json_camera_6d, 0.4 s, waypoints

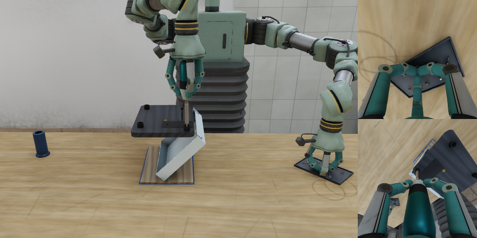R 22 -76 814, 2 93 37, -18 -36 92, 23, tips 0 -19 146, 19 11 146, -15 9 146. L 451 169 952, 0 93 37, -61 -29 74, 0, tips 0 9 131, 7 -4 131, -6 -3 130. Base. Camera 515, -1 -93 -37
{"right": {"position": [0.022, -0.076, 0.814], "rotation": [-0.983, 0.084, -0.161, -0.181, -0.358, 0.916], "gripper": 0.023, "thumb": [0.000, -0.019, 0.146], "index": [0.019, 0.011, 0.146], "middle": [-0.015, 0.009, 0.146]}, "left": {"position": [0.451, 0.169, 0.952], "rotation": [-0.793, 0.225, -0.566, -0.609, -0.287, 0.739], "gripper": 0.000, "thumb": [0.000, 0.009, 0.131], "index": [0.007, -0.004, 0.131], "middle": [-0.006, -0.003, 0.130]}, "base": [0.000, 0.000, 0.000]}

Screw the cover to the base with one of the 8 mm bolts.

{"right": {"position": [0.024, -0.076, 0.813], "rotation": [-0.531, 0.318, -0.785, -0.847, -0.195, 0.494], "gripper": 0.008, "thumb": [0.002, 0.006, 0.131], "index": [-0.012, -0.010, 0.122], "middle": [0.011, -0.006, 0.127]}, "left": {"position": [0.451, 0.162, 0.950], "rotation": [-0.793, 0.227, -0.565, -0.609, -0.288, 0.739], "gripper": 0.000, "thumb": [0.000, 0.007, 0.130], "index": [0.004, -0.002, 0.129], "middle": [-0.004, -0.002, 0.130]}, "base": [0.000, 0.000, 0.000]}
